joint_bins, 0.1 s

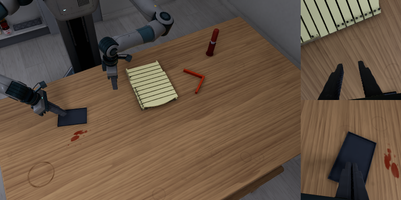R joints 72 63 -91 106 -84 49 130, 577 -274 42, 14 50 -86, 99 -10 11, 2. L joints 74 18 -76 99 -104 101 149, 576 19 116, 0 0 -100, 94 -34 0, 36. Torso joints 672. Base. Camera 1363 -198 1133, -50 27 -82, 46 89 2

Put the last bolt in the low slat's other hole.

126 126 129 131 126 124 107 0 128 128 128 128 128 128 128 72 128 128 128 128
